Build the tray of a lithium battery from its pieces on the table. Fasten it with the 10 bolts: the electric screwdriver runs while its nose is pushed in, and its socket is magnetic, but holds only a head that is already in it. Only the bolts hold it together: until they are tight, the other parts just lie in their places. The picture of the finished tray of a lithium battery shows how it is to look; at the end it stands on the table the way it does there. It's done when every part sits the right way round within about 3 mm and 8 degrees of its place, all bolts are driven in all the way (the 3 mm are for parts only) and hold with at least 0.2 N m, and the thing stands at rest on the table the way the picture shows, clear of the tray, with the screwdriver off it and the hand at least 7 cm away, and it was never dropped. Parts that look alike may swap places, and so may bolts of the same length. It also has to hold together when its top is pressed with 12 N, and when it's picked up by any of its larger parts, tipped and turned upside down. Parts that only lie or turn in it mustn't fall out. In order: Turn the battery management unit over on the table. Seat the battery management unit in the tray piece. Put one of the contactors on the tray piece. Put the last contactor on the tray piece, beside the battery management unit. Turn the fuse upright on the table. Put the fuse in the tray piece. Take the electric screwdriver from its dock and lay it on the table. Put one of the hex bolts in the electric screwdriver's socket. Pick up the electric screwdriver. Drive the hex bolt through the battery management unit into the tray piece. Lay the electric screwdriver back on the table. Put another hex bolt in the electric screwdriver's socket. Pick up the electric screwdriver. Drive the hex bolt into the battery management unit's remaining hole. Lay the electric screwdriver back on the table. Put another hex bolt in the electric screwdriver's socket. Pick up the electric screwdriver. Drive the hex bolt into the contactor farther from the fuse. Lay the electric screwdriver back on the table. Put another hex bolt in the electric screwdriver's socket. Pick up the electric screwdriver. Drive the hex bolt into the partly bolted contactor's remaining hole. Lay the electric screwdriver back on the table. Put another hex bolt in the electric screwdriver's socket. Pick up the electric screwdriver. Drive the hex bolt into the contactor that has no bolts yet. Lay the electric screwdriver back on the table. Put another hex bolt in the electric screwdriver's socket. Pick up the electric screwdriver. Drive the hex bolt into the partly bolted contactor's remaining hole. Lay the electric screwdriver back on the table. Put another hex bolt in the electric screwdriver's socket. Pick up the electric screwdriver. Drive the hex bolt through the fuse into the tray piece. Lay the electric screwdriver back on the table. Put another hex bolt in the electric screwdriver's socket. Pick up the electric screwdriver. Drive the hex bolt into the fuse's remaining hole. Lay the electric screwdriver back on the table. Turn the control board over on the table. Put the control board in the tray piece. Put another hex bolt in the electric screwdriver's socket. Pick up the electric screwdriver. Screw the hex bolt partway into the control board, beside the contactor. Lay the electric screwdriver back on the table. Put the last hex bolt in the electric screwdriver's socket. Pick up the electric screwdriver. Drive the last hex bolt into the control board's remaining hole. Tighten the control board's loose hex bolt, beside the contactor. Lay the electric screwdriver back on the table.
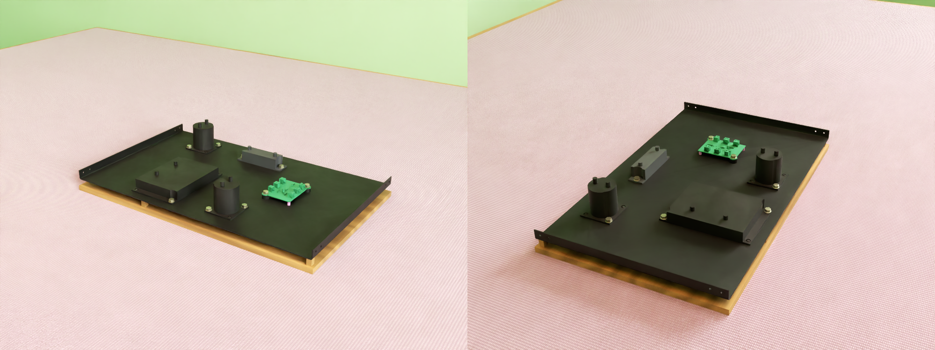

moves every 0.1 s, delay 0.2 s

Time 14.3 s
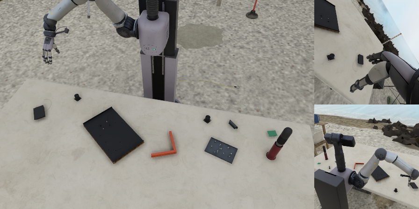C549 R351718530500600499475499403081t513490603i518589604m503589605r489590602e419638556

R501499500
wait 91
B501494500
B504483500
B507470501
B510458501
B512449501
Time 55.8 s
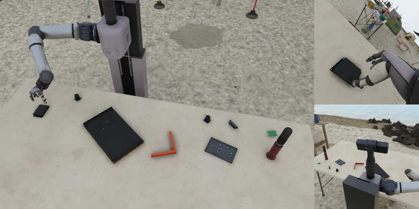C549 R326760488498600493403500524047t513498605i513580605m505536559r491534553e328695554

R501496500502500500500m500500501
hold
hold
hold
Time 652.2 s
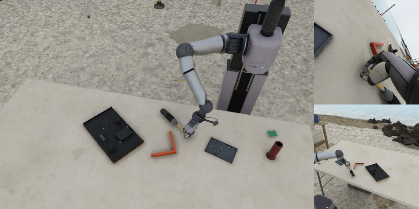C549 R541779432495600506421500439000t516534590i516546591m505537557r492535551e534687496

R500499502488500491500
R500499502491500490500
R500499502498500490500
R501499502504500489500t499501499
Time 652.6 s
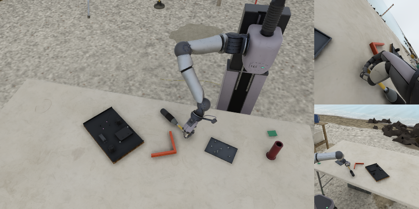C549 R541779432504600495421500439000t515534590i516546591m505537557r492535551e532689503

R501499501509500488500
R501499501510500487500
R501500501510500487500
R501499501506500492500
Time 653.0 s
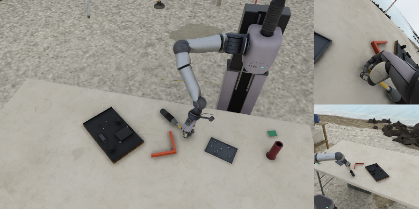C549 R542779433516599498422511439000t515534590i516546591m505537557r492535551e531688504

R501499500500500500500
R500499500494500508500
R500500500490500513500
R500500500487500516500
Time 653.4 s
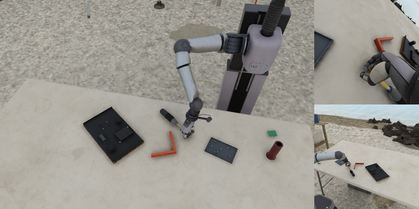C549 R542779433524597505423523440000t515534589i516546591m505537557r492535551e532687503

R500500500486500518500
R500499500485500517500
R500499500486500516500
R500499500487500515500
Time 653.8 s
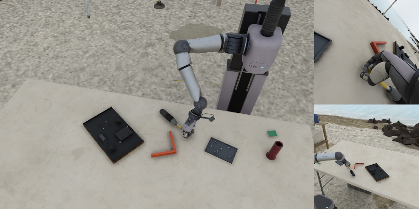C549 R541779432505599491421499439000t515534589i516546591m505537557r492535551e531690503

R500500500489500513500
R500500500491499506500
R500499501495499496500
R500499502498498487500
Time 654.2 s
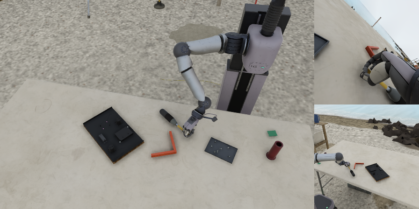C549 R540779432489597477423477440000t515534589i516545591m505537557r492535551e532692502

R500498502500498481500
R500499502502498481500
R500499502504499483500e497499517
R501499501505500488500
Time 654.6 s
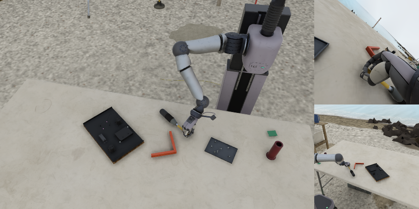C549 R541779432503597474422487439000t515534589i516546591m505537557r492535551e530692509

hold
R501499499
R502499498
R503499497
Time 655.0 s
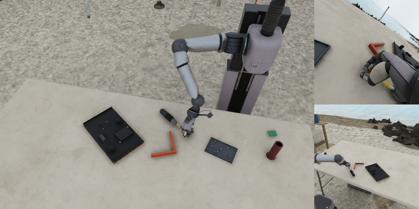C549 R541779432516596479421500439000t515534590i516546591m505537557r492535551e530691511

R505500496
R505500495
R504499495
R503499497
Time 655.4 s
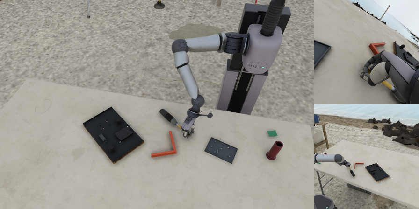C549 R542779431516596479421500439000t514534589i516546591m505537557r492535551e530691509

R502499498
Ri500499500
hold
hold
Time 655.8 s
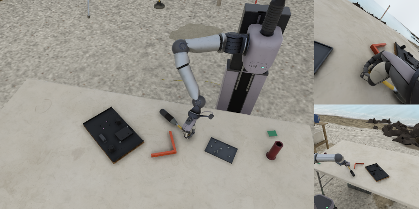C549 R543779430516596479421500439000t515535589i516545590m505537557r492535551e530691508

hold
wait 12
R501498500
R502494498503500502500
R503488497506500505500
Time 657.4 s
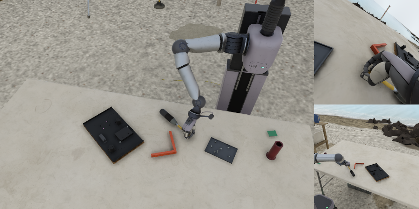C549 R543779430516596479421500439000t515535589i516544591m505537557r492535551e530691508

R504481496509500507500
R504476497511500509500
R503472498513500511500
R503471499514500511500
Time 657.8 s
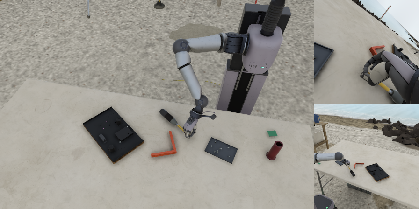C549 R543773429510599488421500439000t515535589i516544591m505537557r492535551e531687504

R502479499510500508500
hold
R501496500
hold
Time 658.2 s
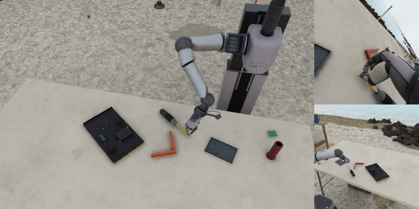C549 R544766429500600500421500439000t515535589i516544591m505537557r492535551e533681500

hold
hold
hold
hold
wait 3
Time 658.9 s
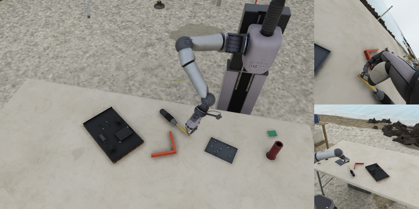C549 R544766429500600500421500439000t515535589i516544591m505537557r492535551e534681500

hold
hold
hold
hold
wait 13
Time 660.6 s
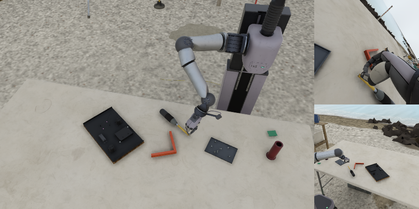C549 R544766429500600500421500439000t515535589i516544591m505537557r492535551e534681500

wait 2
B497501500
B487505501
B473511501
R503497504500500501500 B461517501
R503496504 B453521502
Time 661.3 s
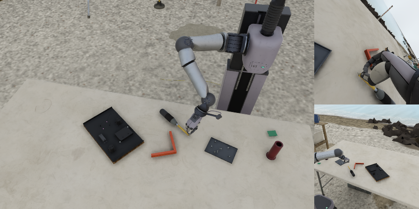C549 R546766432500600501421500439000t515535589i516544591m505537557r492535551e537681505

B450521502
B454519502
B463516502
B475511501
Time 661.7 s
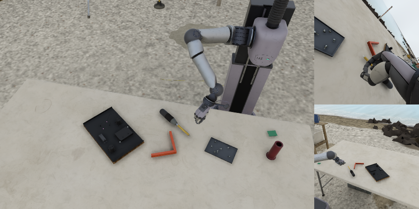C549 R560765450499600501421499438000t515535589i516544591m505537557r492535551e551681522

B489504500
hold
hold
hold
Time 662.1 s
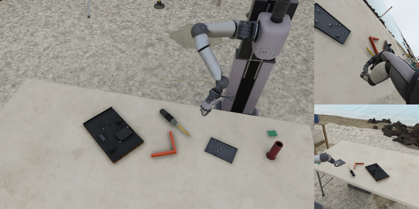C549 R566765458499600500422499438000t515535589i516544591m505537557r492535551e555681528

hold
hold
hold
hold
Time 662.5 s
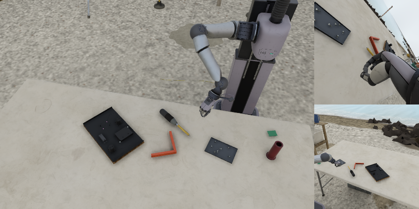C549 R565766458499600501422500438000t515535589i516544591m505537557r492535551e555681528

hold
hold
hold
hold
hold
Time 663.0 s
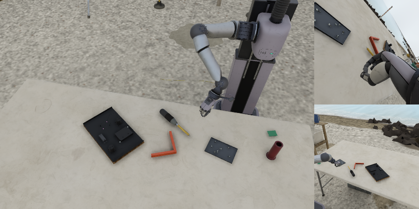C549 R565766458499600501422500438000t515535589i516544591m505537557r492535551e555681528

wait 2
R493499501
R475499503
R459498505
R449497506
R446495505
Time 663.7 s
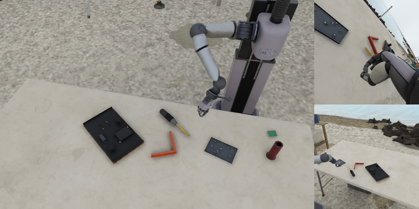C549 R561766458499600501422500438000t515535589i516544591m505537557r492535551e554681529

R445495505
R446495505
R446497506e497508514
R446497506
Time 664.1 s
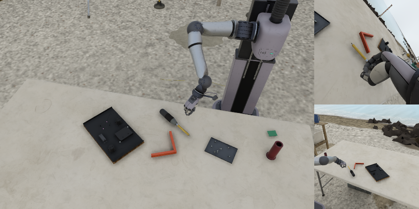C549 R539764460500600501422500438000t515535589i516544591m505537557r492535551e551683539

R445498507500501500500
R453497506
R470497504
hold
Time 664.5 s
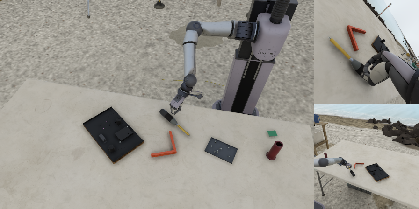C549 R521764462500600501421501438000t515535589i516544591m505537557r492535551e551685541

hold
hold
hold
hold
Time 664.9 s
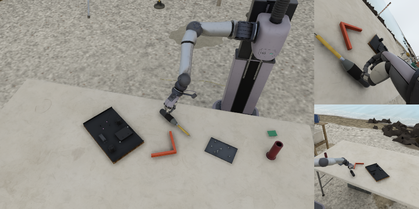C549 R517763462500600501421500439000t515535589i516544591m505537557r492535551e551685541

hold
Rt500496505i499505506m500499504r500499501
Rt500483514i497520514m499501520r500497513
Rt498467515i498534514m498524542r498508538
Rt496461509i500537507m498546543r497540549
Rt500473502i503523500m499546527r496556537
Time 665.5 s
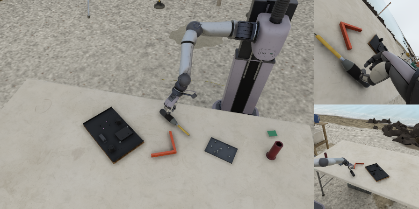C549 R517763462500600501421500439018t514520602i513564605m504537579r492531566e551685541

Rt500485498i502512498r499548514
Rt501493498i503505499m500515499r501521501
Rm500509499r501509498
hold
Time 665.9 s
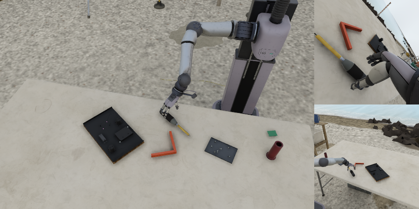C549 R517763462500600501421500439081t513492604i516589604m503583606r489586603e551685541

hold
hold
hold
hold
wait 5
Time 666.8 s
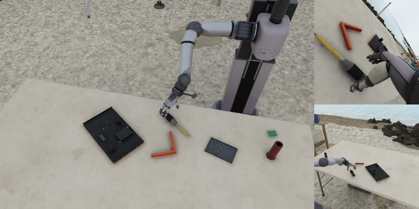C549 R517763462500600501421500439081t513489603i518590604m503589605r489590602e551685541

R501500501t500504501i500498500m500498500r500497500
R500508499t500511501i500490501m500489500r500489500
R498519498500499500500i500486501m500487500r500487500
R498526497t500508501i500488501m500488500r500488500
R499528498t500507500i500494500m500495500r500494500
R501526498500499501500t500505501i500499500m500499500r500497500
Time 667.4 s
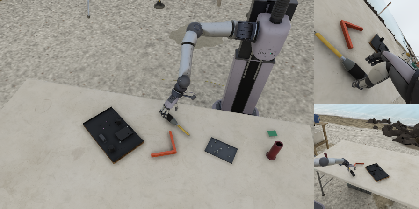C549 R517769462500600501421500438064t513500604i517576605m503577605r489577602e552686538

R501522499t500515500i500494500m500497500
R501515500t501526497i500487499m500493499
R501507500t500499500i501500500m500499500
Ri500505500m500501500
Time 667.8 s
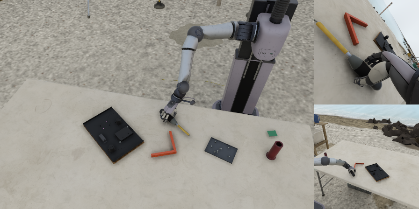C549 R516776461499600501422500438051t513510605i517572605m503574605r489574602e552687533

R501500500t499494501i500500501m500499501r500498500
Rt499503500i499500500m500495501r500495500
Rt500504500i500501500m500495500r500495500
Rt500504500m500495500r500495500
